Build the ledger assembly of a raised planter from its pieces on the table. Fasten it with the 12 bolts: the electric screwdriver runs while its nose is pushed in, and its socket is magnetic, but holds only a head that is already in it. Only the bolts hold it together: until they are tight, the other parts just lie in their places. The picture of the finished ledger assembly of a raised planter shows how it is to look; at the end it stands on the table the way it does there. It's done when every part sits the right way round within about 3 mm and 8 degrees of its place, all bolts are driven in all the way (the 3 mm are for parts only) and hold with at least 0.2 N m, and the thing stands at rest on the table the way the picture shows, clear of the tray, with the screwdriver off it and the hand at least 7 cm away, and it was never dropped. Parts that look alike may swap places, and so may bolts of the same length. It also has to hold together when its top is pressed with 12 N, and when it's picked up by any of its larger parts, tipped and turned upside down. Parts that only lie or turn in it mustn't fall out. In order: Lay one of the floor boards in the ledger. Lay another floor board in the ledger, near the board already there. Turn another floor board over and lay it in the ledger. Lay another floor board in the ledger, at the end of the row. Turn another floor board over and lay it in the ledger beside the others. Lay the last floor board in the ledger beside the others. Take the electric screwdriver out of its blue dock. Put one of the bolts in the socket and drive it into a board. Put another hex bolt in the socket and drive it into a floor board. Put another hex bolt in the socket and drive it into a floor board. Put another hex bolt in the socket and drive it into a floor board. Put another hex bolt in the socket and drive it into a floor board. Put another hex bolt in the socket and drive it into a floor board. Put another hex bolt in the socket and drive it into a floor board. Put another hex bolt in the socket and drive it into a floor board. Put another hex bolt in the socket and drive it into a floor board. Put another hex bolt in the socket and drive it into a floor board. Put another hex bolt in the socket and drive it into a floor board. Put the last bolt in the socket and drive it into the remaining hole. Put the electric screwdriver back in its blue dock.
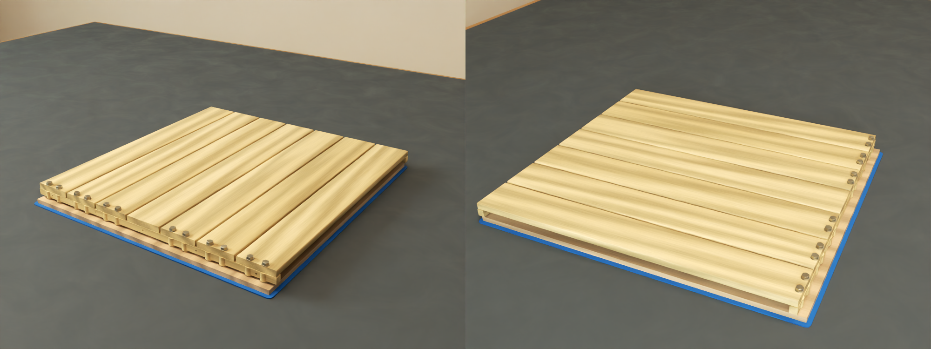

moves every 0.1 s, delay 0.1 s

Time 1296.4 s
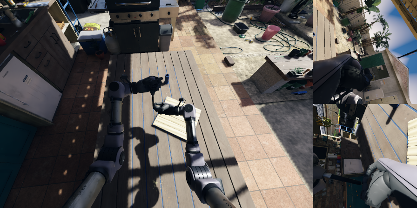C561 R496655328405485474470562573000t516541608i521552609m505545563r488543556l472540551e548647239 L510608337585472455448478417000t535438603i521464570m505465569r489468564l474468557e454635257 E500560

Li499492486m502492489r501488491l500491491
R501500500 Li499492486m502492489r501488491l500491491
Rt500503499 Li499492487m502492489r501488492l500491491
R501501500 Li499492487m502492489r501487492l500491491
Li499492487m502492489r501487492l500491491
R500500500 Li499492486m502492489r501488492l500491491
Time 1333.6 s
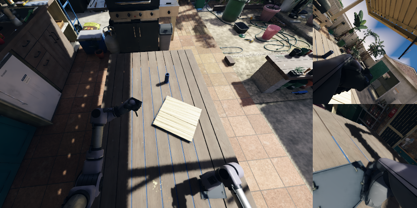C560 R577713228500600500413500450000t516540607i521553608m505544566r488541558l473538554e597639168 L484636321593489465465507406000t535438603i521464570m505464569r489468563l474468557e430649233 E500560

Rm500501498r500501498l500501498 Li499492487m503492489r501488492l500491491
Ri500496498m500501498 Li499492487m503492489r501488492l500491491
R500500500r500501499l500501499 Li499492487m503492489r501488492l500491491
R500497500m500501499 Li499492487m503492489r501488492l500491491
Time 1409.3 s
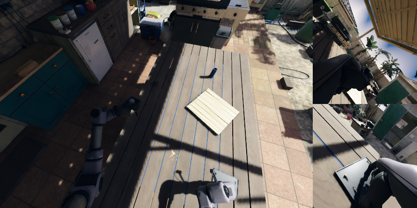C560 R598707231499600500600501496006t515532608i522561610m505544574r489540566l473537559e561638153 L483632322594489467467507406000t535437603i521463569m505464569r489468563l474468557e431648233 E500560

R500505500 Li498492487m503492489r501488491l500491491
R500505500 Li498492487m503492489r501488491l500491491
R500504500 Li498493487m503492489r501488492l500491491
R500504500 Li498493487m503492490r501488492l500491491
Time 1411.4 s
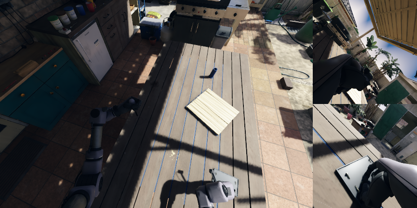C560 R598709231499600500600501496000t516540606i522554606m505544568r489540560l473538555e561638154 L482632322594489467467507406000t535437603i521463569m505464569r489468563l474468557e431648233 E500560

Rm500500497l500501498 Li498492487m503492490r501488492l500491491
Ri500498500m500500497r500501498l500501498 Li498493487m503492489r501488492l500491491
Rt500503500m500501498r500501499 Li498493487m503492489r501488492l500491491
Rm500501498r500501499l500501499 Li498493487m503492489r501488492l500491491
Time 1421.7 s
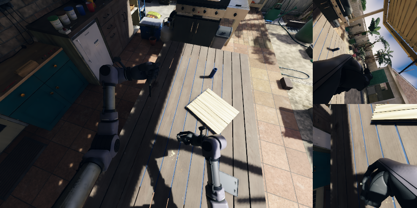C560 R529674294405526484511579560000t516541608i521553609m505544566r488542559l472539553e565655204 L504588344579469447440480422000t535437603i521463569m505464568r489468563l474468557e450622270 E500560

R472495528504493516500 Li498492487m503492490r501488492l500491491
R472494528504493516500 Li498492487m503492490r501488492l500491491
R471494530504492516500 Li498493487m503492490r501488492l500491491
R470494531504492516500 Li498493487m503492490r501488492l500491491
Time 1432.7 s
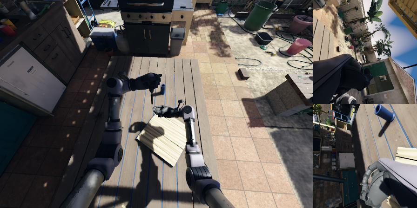C560 R495659329405485474471569567000t516541608i521552609m505544566r488542559l472539553e547646241 L507604341583471453447478418000t535437603i521463569m505464569r489468563l474468557e451631263 E500560

R500497502 Li498493487m503492490r501488492l501491492
Li498493487m503493490r501488492l501491491
Li498492487m503493489r501488492l501491491
R500500500 Li498492487m503493489r501488492l501491491
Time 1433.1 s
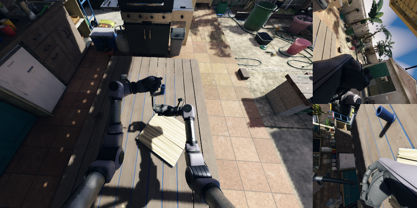C560 R494657330405484474471569566000t516541608i521552609m505544566r488542559l472539553e546645242 L508607340584472454448478418000t535437603i521463569m505464568r489468563l474468557e452633260 E500560

Li498492487m503492490r501488492l501491491
Li498492487m503492490r501488492l501491491
Li498492487m503492490r501488492l501491491
Li498492487m503492490r501488492l501491492
Li498492487m503492490r501488492l501491492
Li498492487m503492490r501488492l501491492
Li498493487m503492490r501488492l501491491
Li498493487m503492490r501488492l501491491
Li498492487m503492490r501488492l501491491
Li498492487m503492490r501488492l501491491
Li498492487m503492490r501488492l501491491
Li498492487m503492490r501488492l501491491
Li498492487m503492490r501488492l501491491
Li498493487m503492490r501488492l501491492
Li498493487m503492490r501488492l501491492
Li498492487m503492490r501488492l501491492
Li498492487m503493490r501488492l501491491
Li498492487m503493489r501488492l501491491
Li498493487m503493489r501488492l501491491
Li498492487m503492490r501488492l501491491
Li498492487m503492490r501488492l501491491
Li498492487m503492490r501488492l501491491
Li498492487m503492490r501488492l501491492
Li498492487m503492490r501488492l501491492
Li498492487m503492490r501488492l501491492
Li498493487m503492490r501488492l501491491
Li498493487m503492490r501488492l501491491
Li498492487m503492490r501488492l501491491
Li498492487m503492490r501488492l501491491
Li498492487m503492490r501488492l501491491
Li498492487m503492490r501488492l501491491
Li498492487m503492490r501488492l501491492
Li498492487m503492490r501488492l501491492
Li498492487m503492490r501488492l501491492
Li498493487m503493490r501488492l501491491
Li498493487m503493490r501488492l501491491
Li498492487m503493490r501488492l501491491
Li498492487m503492490r501488492l501491491
Li498492487m503492490r501488492l501491491
Li498492487m503492490r501488492l501491491
Li498492487m503493489r501488492l501491491
Li498492487m503493489r501488492l501491492
Li498492487m503492490r501488492l501491492
Li498492487m503492490r501488492l501491492
R500498501 Li498492487m503492490r501488492l501491491
R499495502 Li498493487m503492490r501488492l501491491
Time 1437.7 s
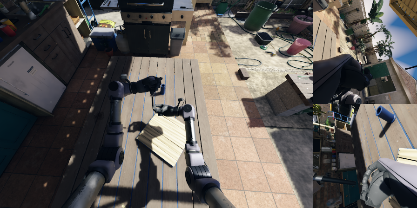C560 R494657330405484474471569566000t516541608i521552609m505544566r488542559l472539553e546645243 L508607340584472454448478418000t535437603i521463569m505464568r489468563l474468557e452633260 E500560

R499493503 Li498492487m503492490r501488492l501491491
R499493503 Li498492487m503492490r501488492l501491491
R500495502 Li498492487m503492490r501488492l501491491
Li498492487m503492490r501488492l501491492
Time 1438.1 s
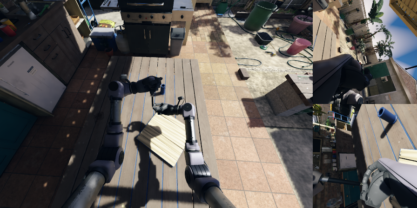C560 R494654331405484474471569566000t516541608i521552609m505544566r488542559l472539553e546645243 L508607340584472454448478418000t535437603i521463569m505464569r489468563l474468557e452633260 E500560

Li498492487m503492490r501488492l501491492
Li498492487m503492490r501488492l501491492
Li498493487m503493490r501488492l501491491
Li498493487m503493490r501488492l501491491
Li498492487m503492490r501488492l501491491
Li498492487m503492490r501488492l501491491
Li498492487m503492490r501488492l501491491
Li498492487m503493490r501488492l501491491
Li498492487m503493489r501488492l501491492
Li498492487m503492489r501488492l501491492
R500499501 Li498492487m503492490r501488492l501491492
R500497501 Li498492487m503492490r501488492l501491491
R500497501 Li498492487m503492490r501488492l501491491
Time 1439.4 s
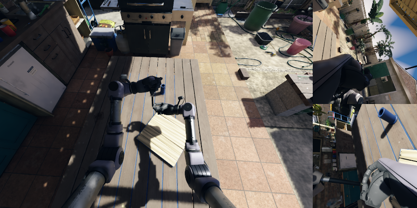C560 R494654331405484474471569566000t516541608i521552609m505544566r488542559l472539553e546645244 L508607340584472454448478418000t535437603i521463569m505464568r489468563l474468557e452633260 E500560

R500498501 Li498492487m503492490r501488492l501491491
Li498492487m503492490r501488492l501491491
Li498492487m503492490r501488492l501491491
Li498492487m503492490r501488492l501491491
Li498492487m503492490r501488492l501491491
Li498492487m503492490r501488492l501491491
Li498492487m503492490r501488492l501491491
Li498492487m503492490r501488492l501491491
Li498492487m503492490r501488492l501491491
Li498492487m503493490r501488492l501491491
Li498492487m503493490r501488492l501491491
Li498492487m503492490r501488492l501491491
Li498492487m503492490r501488492l501491491
Li498492487m503492490r501488492l501491491
Li498492487m503493490r501488492l501491491
Li498492487m503493490r501488492l501491491
Li498492487m503492490r501488492l501491491
Li498492487m503492490r501488492l501491491
Li498492487m503492490r501488492l501491491
Li498492487m503493489r501488492l501491491
Li498492487m503493489r501488492l501491491
Li498492487m503492490r501488492l501491491
Li498492487m503492490r501488492l501491492
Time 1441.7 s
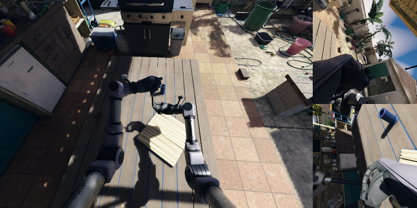C560 R494653332405484474471569566000t516541607i521552608m505544566r488542559l472539553e546644244 L508607340584472454448478418000t535437603i521463569m505464568r489468563l474468557e452633260 E500560

Li498492487m503492490r501488492l501491492
Li498492487m503492490r501488492l501491491
Li498492487m503492490r501488492l501491491
Li498492487m503492490r501488492l501491491
Li498492487m503492490r501488492l501491491
Li498492487m503492490r501488492l501491491
Li498492487m503492490r501488492l501491491
Li498492487m503492490r501488492l501491491
Li498492487m503492490r502488492l501491491
Li498492487m503492490r502488492l501491491
Rt501501500i500498499 Li498492487m503493490r502488492l501491491
Rt500499500i500501500 Li498492487m503493490r502488492l501491491
Li498492487m503492490r502488492l501491491
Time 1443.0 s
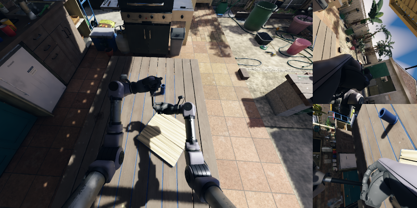C560 R494653332405484474471569566000t516541608i521552609m505544566r488542559l472539553e546644244 L508607340584472454448478418000t535437603i521463569m505464569r489468563l474468557e452633260 E500560

Rt500499500i500501500 Li498492487m503492490r502488492l501491491
Rt500499500i500501500 Li498492487m503492490r502488492l501491491
Rt500498500i500502500 Li498492487m503493490r502488492l501491491
Rt500496500i500504500 Li498492487m503493490r502488492l501491492
Rt500495500m500500504r500499503l500499503 Li498492487m503492490r502488492l501491492
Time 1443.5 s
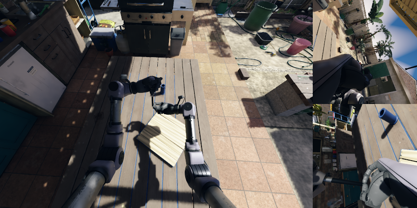C560 R494653332405484474471569566000t516540608i522554609m505544566r488542559l472539553e546644244 L508607340584472454448478418000t535437603i521463569m505464569r489468563l474468557e452633260 E500560

Ri500503501m500500506r500499505l500499504 Li498492487m503492490r502488492l501491492
Rt500499501i500501501m500500506r500499505l500499504 Li498492487m503492489r502488492l501491491
R503502500t500497501i501503501m500500504r500499504l500499503 Li498493487m503493489r502488492l501491491
R507504501i500503500m500500503l500499502 Li498493487m503493489r502488492l501491491
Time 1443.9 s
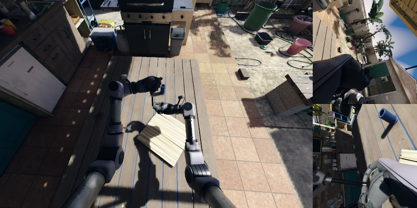C560 R494653332405484474471569566001t516535608i522558609m505544571r489541563l473538557e546644244 L508607340584472454448478418000t535437603i521463569m505464569r489468563l474468557e452633260 E500560

R518506501t500497500 Li498492487m503492490r502488492l501491491
R531508501r500500501l500500501 Li498492487m503492490r502488492l501491491
R538511503503499497500 Li498492487m503492490r502488492l501491492
R537512507507496493500 L501500500i498492487m503492490r502488492l501491492
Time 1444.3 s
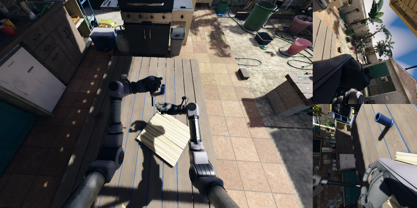C560 R504657332405485474471569567005t516532608i522561609m505544574r489540566l473538559e556645245 L508607340584472454448478418000t535437603i521463569m505464568r489468563l474468557e452633260 E500560

R528510510509494490500 L502509500503498500500i498492487m503492490r502488492l501491492
R519509511511494488500 L503524498508497501500i498492487m503492490r502488492l501491491
R512510510511493487500 L504539494511496501500i498492487m503492490r502488492l501491491
R509510510511493487500 L505546493513495501500i498492487m503492490r502488492l501491491
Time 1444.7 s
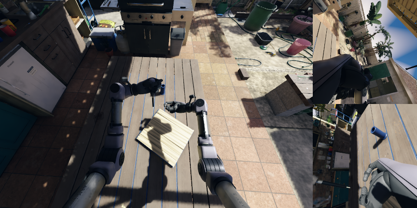C560 R515661336406501467475563573005t516532608i522561609m505544574r489540566l473538559e561642250 L509612340585475455450482415000t535437603i521463569m505464569r489468563l474468557e453634259 E500560

R507508510511493488500 L506548493513494502500i498492487m503492490r502488492l501491491
R507508510512493487500 L506548493514494502500i498492487m503492490r502488492l501491492
R507509511512493487500 L505547493512495502500i498492487m503492490r502488492l501491492
R507509511511494488500 L504543494509496501500i498492487m503492490r502488492l501491492
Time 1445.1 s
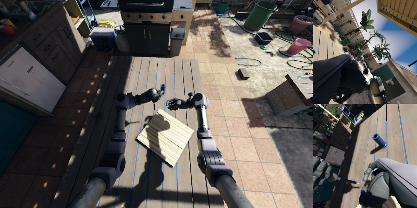C560 R519666340412525459478554581005t516532608i522561609m505544574r489540566l473538559e560637257 L511634337589485458457500410000t535437603i521463569m505464568r489468563l474468557e454639253 E500560

R507508512511494488500 L503537496506497501500i498493487m503492490r502488492l501491491
R507508511511493487500 L502531499i498493487m503493490r502488492l501491491
R506508510512493487500 L501520500i498492487m503493490r502488492l501491491
R506508510512494487500 L500508500i498492487m503492490r502488492l501491491
